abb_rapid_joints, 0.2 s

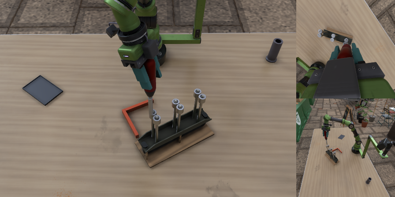R joints 3 23 -4 55 -123 -113 154, 483 24 373, 18 29 -94, 86 -52 0, 39. Camera 1025 34 956, -63 -2 -78, -1 100 -2
MoveAbsJ [2.6,23.4,-4.3,55.3,-123.1,-112.9,154.2], vmax, fine, tool0;
g_MoveTo 38.8;

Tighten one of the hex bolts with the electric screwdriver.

MoveAbsJ [2.4,22.9,-4.4,55.8,-123.2,-112.7,154.2], vmax, fine, tool0;
g_MoveTo 28.8;
